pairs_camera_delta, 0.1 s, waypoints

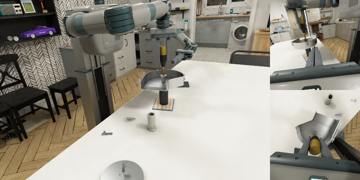R 157 -172 1010, 8 90 42, -99 3 12, 36. L 265 -195 1247, -66 49 -57, -72 -23 65, 2. Base. Camera 563, -8 -91 -42

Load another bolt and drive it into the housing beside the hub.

R: position x=+0 y=+2 z=+1 rotation rx=+0.2 ry=-0.3 rz=-0.5 grip=-36 | L: position x=+0 y=+1 z=+0 grip=-2 | base forward=+0 left=+0 turn_left=+0.0
